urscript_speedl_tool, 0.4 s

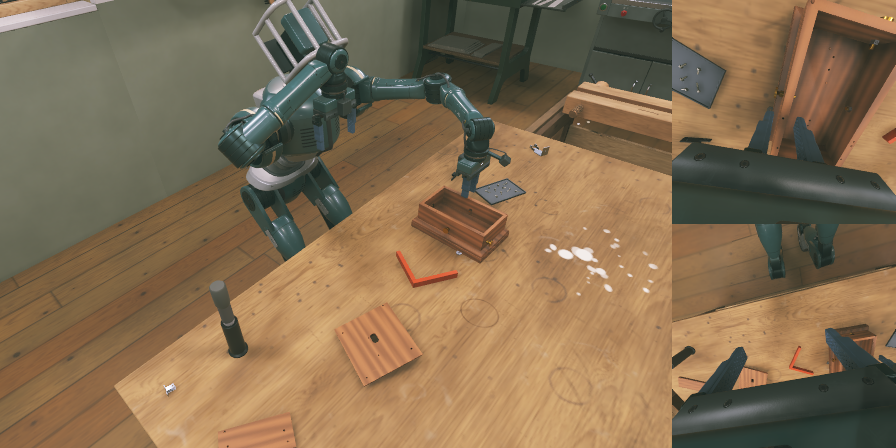R -25 567 1034, 0 100 0, 69 0 73, 110. L 373 792 1073, 0 100 -1, -71 0 -70, 30. Base. Camera 905, -3 65 76, 100 5 0

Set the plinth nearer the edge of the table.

speedl(in_tool([0.000, 0.000, 0.000, 0.00, 0.00, 0.00]), a=5) # right
rq_move(0) # right
speedl(in_tool([-0.003, 0.000, 0.061, 0.00, 0.00, 0.00]), a=5) # left
rq_move(186) # left
set_base([0.000, 0.000, 0.000])
